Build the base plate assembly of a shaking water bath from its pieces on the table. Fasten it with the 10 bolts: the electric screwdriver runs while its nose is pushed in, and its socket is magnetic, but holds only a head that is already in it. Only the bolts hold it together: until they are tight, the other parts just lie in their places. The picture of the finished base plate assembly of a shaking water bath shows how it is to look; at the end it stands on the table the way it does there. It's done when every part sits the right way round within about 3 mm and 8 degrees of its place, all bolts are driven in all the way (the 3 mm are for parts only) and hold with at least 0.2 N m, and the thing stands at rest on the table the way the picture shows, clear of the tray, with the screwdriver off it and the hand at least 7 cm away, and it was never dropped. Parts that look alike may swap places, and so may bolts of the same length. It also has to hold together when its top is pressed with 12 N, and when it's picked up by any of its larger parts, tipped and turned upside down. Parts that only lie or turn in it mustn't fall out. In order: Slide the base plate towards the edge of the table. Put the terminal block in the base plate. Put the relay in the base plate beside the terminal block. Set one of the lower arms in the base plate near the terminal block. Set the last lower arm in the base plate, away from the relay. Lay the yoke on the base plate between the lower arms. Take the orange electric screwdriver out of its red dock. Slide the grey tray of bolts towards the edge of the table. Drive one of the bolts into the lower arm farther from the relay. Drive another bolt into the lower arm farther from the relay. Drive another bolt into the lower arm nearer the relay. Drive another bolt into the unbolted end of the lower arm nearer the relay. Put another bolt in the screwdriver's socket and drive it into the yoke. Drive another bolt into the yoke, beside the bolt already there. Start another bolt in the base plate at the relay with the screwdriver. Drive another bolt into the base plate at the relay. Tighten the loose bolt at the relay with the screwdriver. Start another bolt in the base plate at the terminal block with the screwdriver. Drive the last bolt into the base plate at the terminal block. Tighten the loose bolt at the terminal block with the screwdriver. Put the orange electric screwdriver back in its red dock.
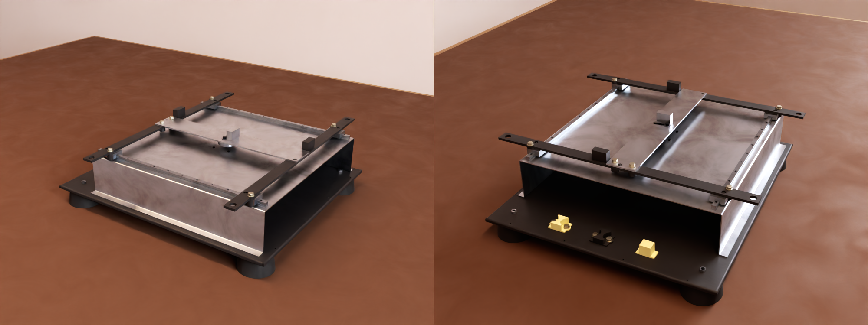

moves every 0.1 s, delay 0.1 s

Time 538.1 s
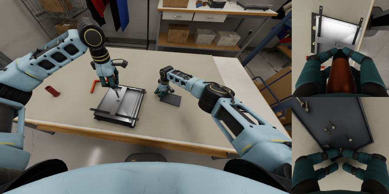C556 R533659362500600500423500437006t519489608i519511608m481512609r481488609e565580297 L459592327501600499499499400009t521512629i519486630m481496629r481506630e399559288 E500555

L494498494
hold
hold
Rt500497503i500504503
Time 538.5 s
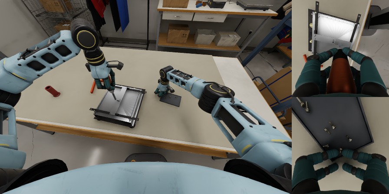C556 R533660363500600501423500437006t519489609i519511608m481512609r481488609e565580297 L456592325501600498499498400009t521512629i519486630m481496629r481506630e394556285 E500555

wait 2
Ri500504504
hold
Ri500505504
Rt500496504
R500504499
R500506499
hold
R500507499
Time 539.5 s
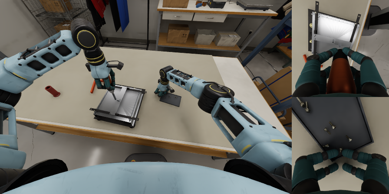C556 R533660363500600500423500437006t519489609i519511609m481512609r481488609e564580297 L456592325501600498499498400009t521512629i519486630m481496629r481506630e395556285 E500555

Rt500503502i500497502m500495500r500505500
Rt500504501i500496501
Rt500504501r500505500
Rt500504501i500496501m500495500r500505500
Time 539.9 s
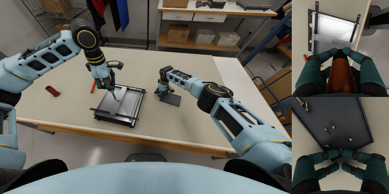C556 R533660363500600500423500437001t519492608i519509608m481509609r481491609e563580297 L457592325501600498499498400009t521512629i519486630m481496629r481506630e395556286 E500555

R501504498t500499501i500500501m500499500r500501499
Rt500501500i500498499m500496497r500504497
R501503498i500498500m500496497
Rr500504497
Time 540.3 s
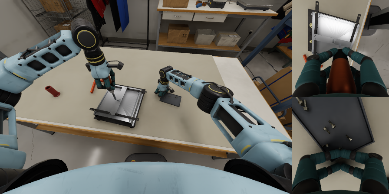C556 R532660363500600500423500437000t519494607i519506607m481507609r481493609e564580297 L457592325501600498499498400009t521512629i519486630m481496629r481506630e395556285 E500555

hold
R501501498
hold
hold
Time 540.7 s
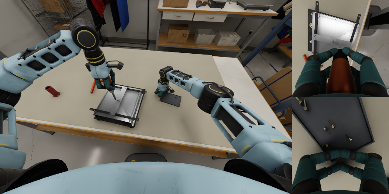C556 R532660362499600500423500437000t519495607i519505607m481506608r481494609e564580297 L457592325501600498499498400009t521512629i519486630m481496629r481506630e395556285 E500555

R501501499
R500500498
hold
R501500498
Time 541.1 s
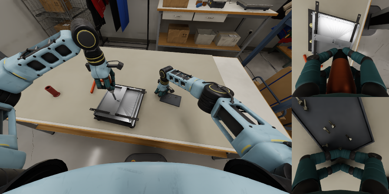C556 R532660362499600501423500437000t519494607i519505607m481506608r481494609e564580296 L457592325501600498499498400009t521512629i519486630m481496629r481506630e395556285 E500555

hold
R501499498
Rt500501500
R501498498
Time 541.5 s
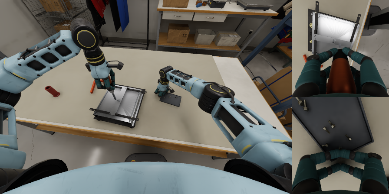C556 R532660362499600501423500437000t519494607i519505607m481506608r481494609e565580296 L457592324501600498499498400009t521512629i519486630m481496629r481506630e395556285 E500555

hold
R501498499i500498499r500504498
R501497499t500502499i500497498m500496497r500505497
Rm500495497
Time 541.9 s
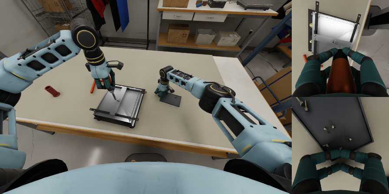C556 R532659362499600501423500437000t519495608i519505608m481506608r481494609e565580296 L456592324501600498499498400009t521512629i519486630m481496629r481506630e394556285 E500555

R500498498t500503498i500496497m500494496r500506496
Ri500495497r500507496
Rt500503498i500495496m500493495r500507495
Rt500504498i500494496r500508495
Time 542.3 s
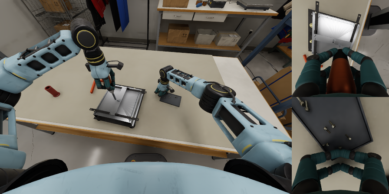C556 R532659362499600501423500437000t519495608i519505608m481506608r481495609e565579296 L456592324501600498499498400009t521512629i519486630m481496629r481506630e394556285 E500555

Rt500504497i500494495m500492494r500508494
Rt500505497i500493495m500491494r500509494
Rt500505496i500492494m500491493r500509493
Ri500491493m500490493r500510492
Rt500506496
Rt500506495i500490492m500489492r500511491
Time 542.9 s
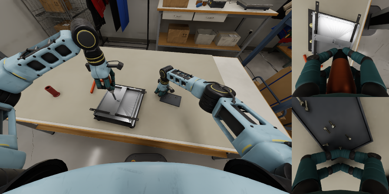C556 R532659362499600501423500437000t519495608i519505608m481505608r481495609e565579296 L456592324501600498499498400009t521512629i519486630m481496629r481506630e394556285 E500555

R501496498m500489491
R501493498t500507495i500489491m500488491r500512490
R501489499t500506495i500490492m500489491
R501487498m500490492r500511491
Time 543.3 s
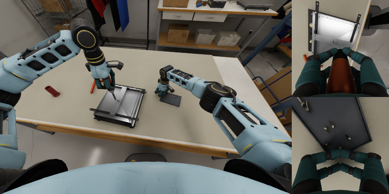C556 R532658362499600501423500437000t519495608i519505608m481505608r481495609e566579296 L456592324501600498499498400009t521512629i519486630m481496629r481506630e394556285 E500555

R501485498i500491492
R501486498r500510492
R501488499t500505496i500491493
R501492499m500491493
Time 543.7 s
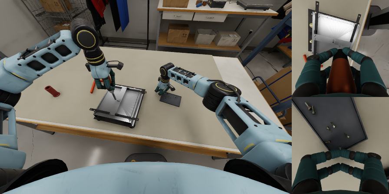C556 R532653362499600501423500437000t519495608i519505608m481505608r481495609e569577297 L456592324501600498499498400009t521512629i519486630m481496629r481506630e394556285 E500555

hold
hold
Ri500492493
hold
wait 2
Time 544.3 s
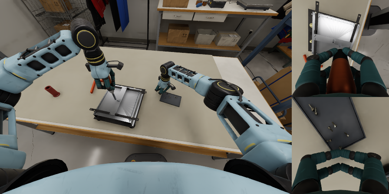C556 R532652362499600501423500437000t519495608i519505608m481505608r481495609e569577297 L456592324501600498499498400009t521512629i519486630m481496629r481506630e394556285 E500555

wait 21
Li500529483
hold
hold
R501497498
R501493498
R501488496500503500500
R502483493500508500500
R503481489500515500500
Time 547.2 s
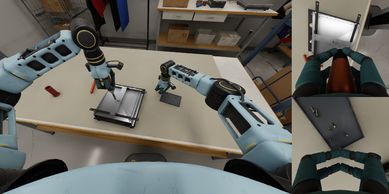C556 R532650362499600501421500438000t519495608i519505608m481505608r481495609e570576297 L456592324501600498499498400009t521512629i519486630m481496629r481506630e394556284 E500555

R506481482500525500500
R508485475500535500500
R510490468500544501500
R511496465499550501500e532502488
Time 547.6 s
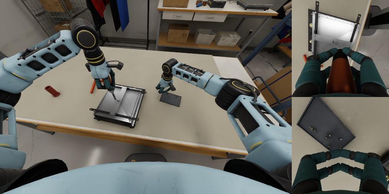C556 R534644356500600502406500466000t519495608i519505608m481505608r481495609e579574295 L456592324501600498499498400009t521512629i519486630m481496629r481506630e394556284 E500555

R512499464499552501500
R512500464498552500500
R512500463498552500500
R512500462499553500500
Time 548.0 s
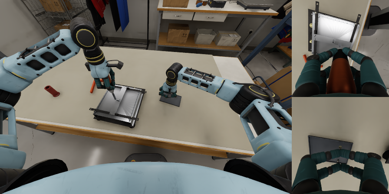C556 R538642342500600502406500534000t519495608i519505608m481505608r481495609e593575289 L456591324501600498499498400009t521512629i519486630m481496629r481506630e394556285 E500555

R512499461499554501500
R512497461499554501500e525502481
R512496462499554501500
R511495464498552501500
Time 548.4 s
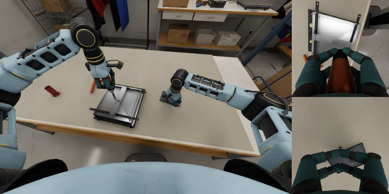C556 R541642331500600502439499579000t519495608i519505608m481505608r481495609e600576283 L456591324501600498499498400009t521512629i519486630m481496629r481506630e394556285 E500555

R510496468498546502500
R508496473498538504500
R504498480498528507500
R499498487498520511500 L501499499
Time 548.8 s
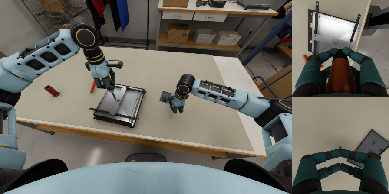C556 R544640320498600501488499599000t519495608i519505608m481505608r481495609e607576276 L456591325501600498499498400009t521512629i519486630m481496629r481506630e394556285 E500555

R495499492498511514500 L504499499501500499500
R493499495499505516500 L509499498500500498500
R492499497500501517500 L517500496500500495500
R492500498500500517500 L525501495500500493500e507501506
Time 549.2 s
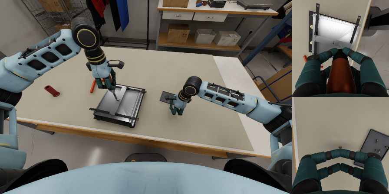C556 R542640318479598500501500600000t519495608i519505608m481505608r481495609e612577269 L459591324503600498499498400009t521512629i519486630m481496629r481506630e395556286 E500555

R492499499500500517500 L533502494501500491500
R492499499500500518500 L538502494500500490500
R492499499500500518500 L543502494500500489500
R491499499500500518500 L545502493500500488500
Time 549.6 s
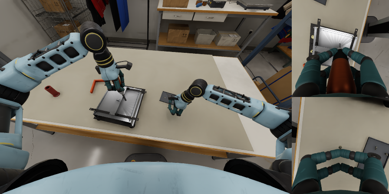C556 R539640318462592500501500600000t519495608i519505608m481505608r481495609e614577266 L470593323513599498499498400009t521512629i519487630m481496629r481506630e398558288 E500555

R491500499501500518500 L545502493500500488500
R490500499501500517500 L543502493500500488500
R491500499501500517500 L544501493500500488500
R491499499500500517500 L546502493500500488500e518507510
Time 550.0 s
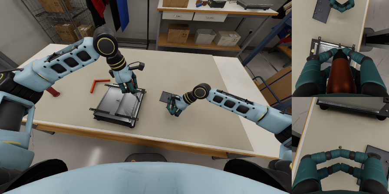C556 R535640318443582501501500600000t519496608i519504608m481505608r481495609e616578262 L486594321526597498498498400009t521512629i519487630m481496629r481506630e403561292 E500555

R491500499500500518500 L545503492501500488500
R490500498500500518500 L541504492501500489500
R489500498500500518500 L535507493500500491500
R489499498500500518500t500503498i500493495m500492495r500508494 L528509495500500493500
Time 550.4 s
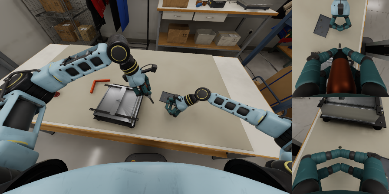C556 R531640317425567501501500600000t519496608i519504608m481505608r481495609e616581258 L503596318539592498498498400009t521512629i519487630m481496629r481506630e411565295 E500555

R491499499500500517500t500502499i500496497m500495497r500505496e497511497 L520511497500500495500
R492499500501501516500t500501500i500498499m500497498r500504498 L514511498
R492499499500501515500i500498498r500504497 L508510498
R492499498500500513500 L505509498
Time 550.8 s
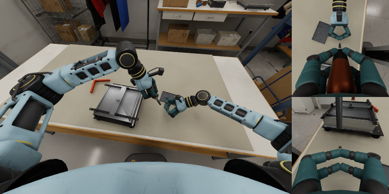C556 R527639318414551501501500600000t519496608i519504608m481506609r481494609e615585257 L509600318543590497498498400009t521512629i519487630m481496629r481506630e414567296 E500555

R493498498500500509500m500496497 L502506499
R494498499501500505500t500502499i500496497m500495497r500506496 L501503499
R496498499m500494496
R498498499500500501500i500495496r500507495 L499500499
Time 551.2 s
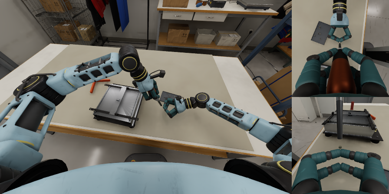C556 R526638318410543501501500600000t519496608i519504608m481506609r481494609e614587256 L510602318543590497498498400009t521512629i519487630m481496629r481506630e415568296 E500555

Rt500503498m500493495
Ri500494495m500492494r500508494
Rt500504497i500493495
Rm500491494r500509493 L499498499
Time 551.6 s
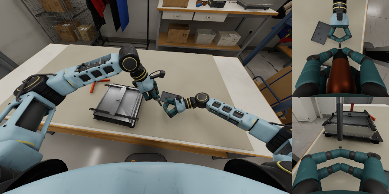C556 R525638317410543501501500600000t519496608i519504608m481505609r481495609e614587256 L510602318543590498498498400009t521512629i519487630m481496629r481506630e415568296 E500555

Ri500493494
Rt500502499i500496497m500494496r500506496
Rt500501500i500497498m500496498r500505497
Rm500496497
Rt500501499
